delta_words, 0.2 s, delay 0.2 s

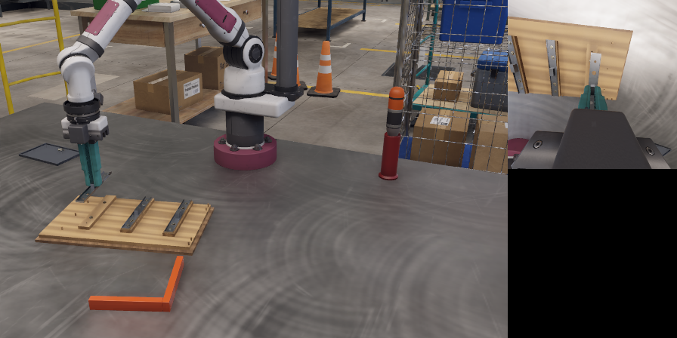R -341 472 996, 0 100 1, -99 0 16, 7. Camera 1318, 0 41 91, 100 1 0

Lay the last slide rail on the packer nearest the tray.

R right 2 down 35 near 15 tipnear 1 close 6
